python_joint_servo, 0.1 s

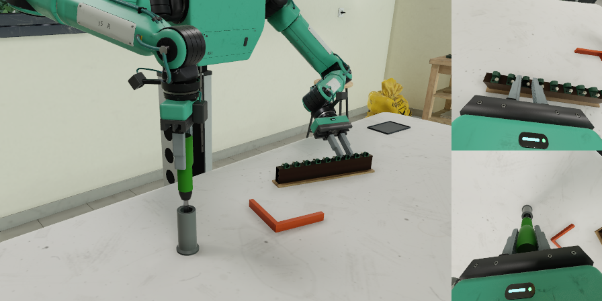R joints 104 68 -118 93 94 -75 -15, 573 -495 206, 0 0 -100, -63 78 0, 34. L joints 29 38 -67 114 -5 -55 60, 560 84 66, 76 -30 -57, -36 -93 0, 23. Torso joints 681. Base. Camera 1161 -896 500, -70 61 -36, 65 76 0
right.servo_j([1.818, 1.191, -2.062, 1.627, 1.644, -1.303, -0.270])
right.gripper.move(0.034)
left.servo_j([0.513, 0.660, -1.176, 1.992, -0.079, -0.953, 1.051])
left.gripper.move(0.023)
torso.move(0.681)
base.move(0.000, 0.000, 0.000)

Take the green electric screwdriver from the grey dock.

right.servo_j([1.922, 1.194, -2.062, 1.639, 1.684, -1.398, -0.271])
right.gripper.move(0.025)
left.servo_j([0.514, 0.660, -1.179, 1.987, -0.075, -0.952, 1.050])
